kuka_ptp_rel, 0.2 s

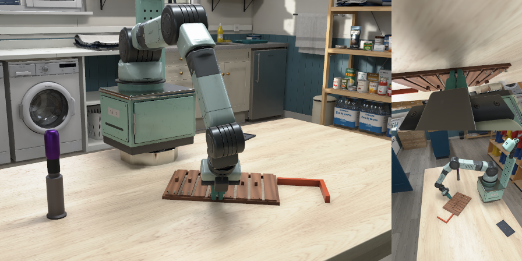R joints 13 72 2 74 12 69 15, 448 -74 787, -50 34 -80, -56 -83 0, 6. Camera 1345 -839 1243, -77 59 -24, 61 79 1

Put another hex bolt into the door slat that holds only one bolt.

PTP_REL {A1 0.00, A2 0.06, A3 0.00, A4 -0.03, A5 0.00, A6 -0.03, A7 -0.01}
GRIP(0.0)
